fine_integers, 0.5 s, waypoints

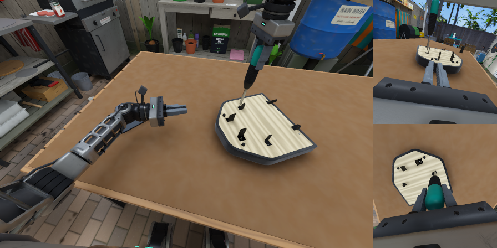R 582 -189 259, 0 1 -100, 97 24 0, 35. L 501 43 112, 17 -98 0, -98 -17 0, 9. Base. Head 4 50. Camera 117 5 487, 64 4 -77, 7 -100 0
58188,-18865,25915,-19317,-24666,-130,3499,50103,4251,11242,13397,-11235,13354,915,0,0,0,687,8733

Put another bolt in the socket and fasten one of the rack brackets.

58183,-18889,25696,-19300,-24704,-99,2499,50082,4261,11264,13368,-11220,13378,958,0,10,4,669,8733
